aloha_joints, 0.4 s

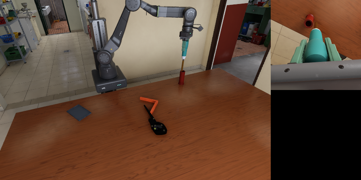R joints -67 40 54 0 86 32, 355 520 308, 0 -1 -100, 57 -82 1, 37. Torso joints 420. Base. Camera 1301 -164 703, -80 25 -55, 33 94 -4
[-1.166, 0.691, 0.939, -0.002, 1.509, 0.564, 0.34, 0.420, 0.000, 0.000, 0.000]

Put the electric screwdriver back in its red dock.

[-1.215, 0.725, 0.931, 0.002, 1.482, 0.613, 0.25, 0.420, 0.000, 0.000, 0.000]
